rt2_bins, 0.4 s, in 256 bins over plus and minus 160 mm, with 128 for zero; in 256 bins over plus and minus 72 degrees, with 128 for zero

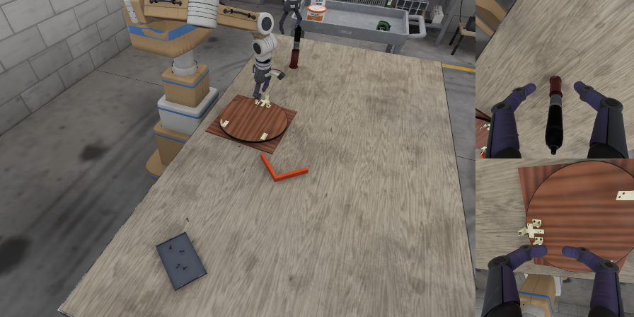R 466 -177 118, -4 18 -98, -13 -97 -18, 21, tips 0 -19 130, 0 19 130. L 436 356 173, 3 -2 -100, 64 77 1, 63, tips 0 40 146, 0 -40 147. Base. Camera 762 -1204 824, -25 65 -71, 93 37 1

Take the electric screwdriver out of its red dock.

0 128 128 128 128 128 128 212 128 128 128 128 128 128 149 107 117 130 127 128 142 128 124 128 128 132 128 128 128 128
